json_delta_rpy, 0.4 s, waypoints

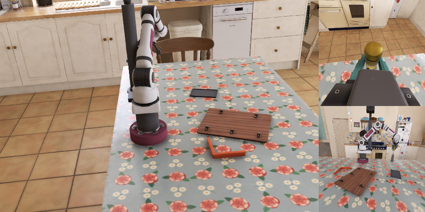R -84 480 210, -74 16 -65, 20 98 1, 36. Camera 45 -1306 819, 1 89 -46, 100 -4 -7

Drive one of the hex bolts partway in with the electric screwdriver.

{"arm": {"position": {"x": 0.8, "y": -0.6, "z": 57.6}, "rotation": {"roll": -0.1, "pitch": 0.2, "yaw": 0.2}, "grip": 0.33}}
